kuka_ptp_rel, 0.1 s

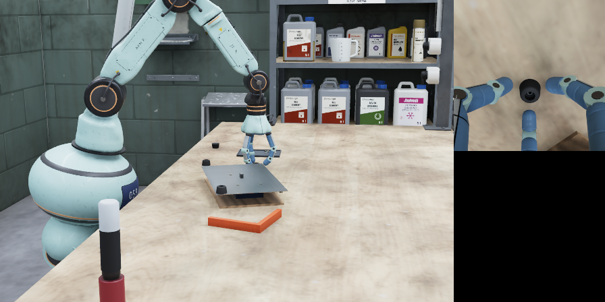R joints -14 21 113 -5 35 78, 410 108 785, 0 -1 -100, 51 -86 0, 44, tips 0 -30 147, 26 15 146, -26 15 147. Torso joints 155. Base. Camera 685 -1849 1244, -18 96 -21, 98 18 -1

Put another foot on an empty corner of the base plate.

PTP_REL {A1 0.03, A2 0.28, A3 -0.04, A4 -0.02, A5 -0.23, A6 0.00}
GRIP(43.7)
